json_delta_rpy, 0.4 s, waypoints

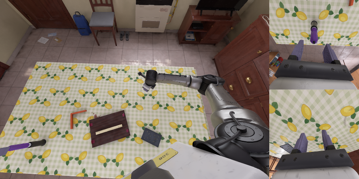R 420 -262 159, 0 0 -100, 42 -91 0, 45. L 459 676 272, 1 0 -100, -64 -77 0, 60. Base. Camera 209 -27 877, 32 -17 -93, -48 -88 0

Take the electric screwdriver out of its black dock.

{"right": {"position": {"x": -0.1, "y": -0.1, "z": 0.0}, "rotation": {"roll": 0.1, "pitch": 0.0, "yaw": 0.0}}, "left": {"position": {"x": -1.4, "y": 2.6, "z": -66.5}, "rotation": {"roll": 0.0, "pitch": 0.0, "yaw": 0.9}, "grip": 0.50}, "base": {"forward": 0.0, "left": 0.1, "turn_left": 0.0}}
